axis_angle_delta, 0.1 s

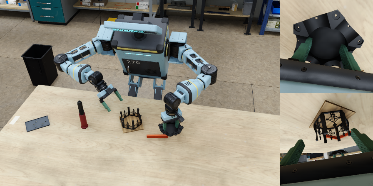R 453 -90 880, 26 63 -74, -92 38 0, 110. L 582 288 880, 0 1 -100, 55 -83 -1, 65. Base. Camera 1743 414 2098, -75 -20 -64, -23 97 -3

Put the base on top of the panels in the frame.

right position: -0.1 -0.1 -0.3; rotation: -0.31 -0.11 -0.95 2.4
left position: -1.5 -4.8 0.6; rotation: -0.44 0.05 -0.90 1.3; gripper: 9.0
base: 0.0 0.0 0.0
